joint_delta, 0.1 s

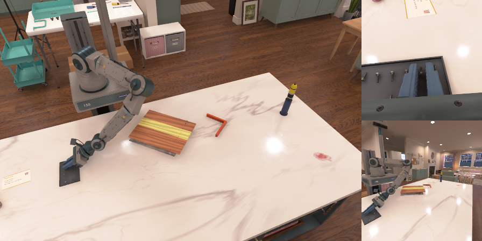R joints -36 89 -45 118 -38 11 -25, 402 -246 18, -8 -86 -50, -100 9 0, 12. Torso joints 592. Base. Camera 1300 31 1047, -66 26 -70, 38 92 -1

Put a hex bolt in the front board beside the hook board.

R500500501500500499500500 B500500500
